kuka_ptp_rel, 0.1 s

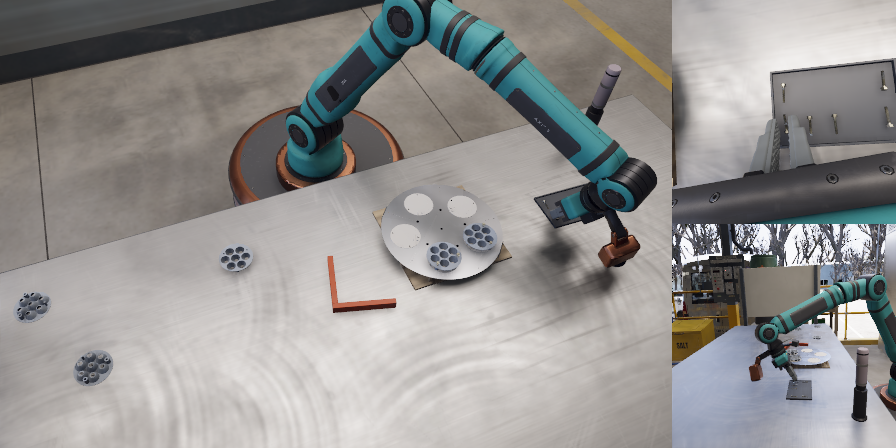R joints -49 28 83 10 96 20, 524 587 30, -43 -22 -88, -45 89 0, 12. Base. Camera 1384 87 1046, -63 -1 -78, -2 100 0

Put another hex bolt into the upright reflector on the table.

PTP_REL {A1 0.06, A2 0.02, A3 0.18, A4 0.19, A5 -0.24, A6 0.37}
